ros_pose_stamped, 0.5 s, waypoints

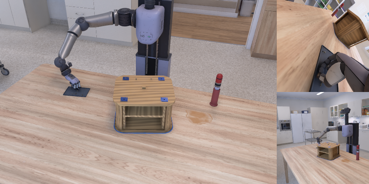R 432 -374 0, -1 -5 -100, 18 98 -5, 0, tips 15 34 89, 16 46 90, 5 38 53, -8 36 47. Base. Camera 1616 436 912, -79 -25 -56, -31 95 1
pose: {position: {x: 0.4322, y: -0.3744, z: 0.0002}, orientation: {x: -0.093, y: -0.995, z: 0.027, w: 0.000}}
gripper: {position: 0.0000}
thumb: {thumb_x: 0.0150, thumb_y: 0.0341, thumb_z: 0.0894}
index: {index_x: 0.0158, index_y: 0.0455, index_z: 0.0905}
middle: {middle_x: 0.0055, middle_y: 0.0377, middle_z: 0.0527}
ring: {ring_x: -0.0084, ring_y: 0.0359, ring_z: 0.0474}
base: {forward: 0.0000, left: 0.0000, turn_left: 0.000}

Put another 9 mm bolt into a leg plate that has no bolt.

pose: {position: {x: 0.4314, y: -0.3750, z: 0.0060}, orientation: {x: -0.093, y: -0.995, z: 0.027, w: 0.000}}
thumb: {thumb_x: 0.0151, thumb_y: 0.0368, thumb_z: 0.0880}
index: {index_x: 0.0168, index_y: 0.0416, index_z: 0.0886}
middle: {middle_x: 0.0055, middle_y: 0.0378, middle_z: 0.0526}
ring: {ring_x: -0.0083, ring_y: 0.0361, ring_z: 0.0472}
base: {forward: -0.0001, left: 0.0001, turn_left: 0.000}
